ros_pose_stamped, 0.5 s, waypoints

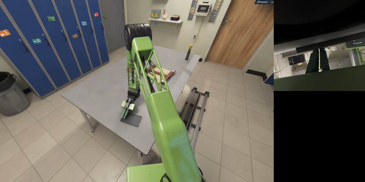R 518 252 11, -79 42 -45, -47 -88 0, 6. Base. Head -5 42. Camera 24 187 748, 74 -7 -67, -9 -100 0
pose: {position: {x: 0.5182, y: 0.2518, z: 0.0108}, orientation: {x: -0.826, y: 0.207, z: 0.509, w: 0.127}}
gripper: {position: 0.0059}
base: {forward: 0.0000, left: 0.0000, turn_left: 0.000}
head: {pan: -0.089, tilt: 0.733}

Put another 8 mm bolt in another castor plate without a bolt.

pose: {position: {x: 0.5182, y: 0.2518, z: 0.0899}, orientation: {x: -0.826, y: 0.207, z: 0.508, w: 0.127}}
gripper: {position: 0.0000}
base: {forward: 0.0002, left: -0.0001, turn_left: 0.000}
head: {pan: -0.086, tilt: 0.734}
